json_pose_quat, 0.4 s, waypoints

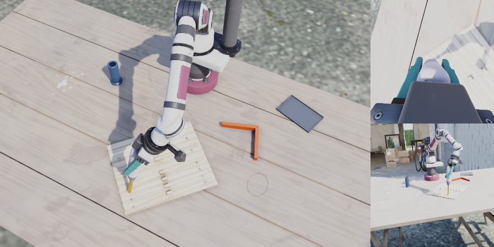R 510 36 161, 23 -45 -86, -97 -17 -17, 36. Camera 862 392 1091, -49 -25 -83, -46 89 0
{"arm": {"position": [0.510, 0.036, 0.161], "rotation": [0.097, 0.724, -0.637, 0.246], "gripper": 0.036}}

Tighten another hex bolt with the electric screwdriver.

{"arm": {"position": [0.510, 0.036, 0.158], "gripper": 0.026}}
